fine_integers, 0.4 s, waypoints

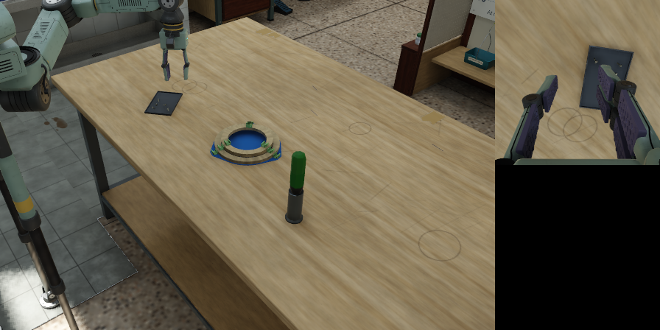R 704 -10 140, -9 -10 -99, -75 66 0, 49. Base. Camera -43 -1311 927, 49 61 -62, 78 -63 0
70394,-1004,13959,12503,-27492,792,4906,0,0,0

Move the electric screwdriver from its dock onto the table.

68914,-7197,14676,19255,-22748,1956,5477,4,-28,-1
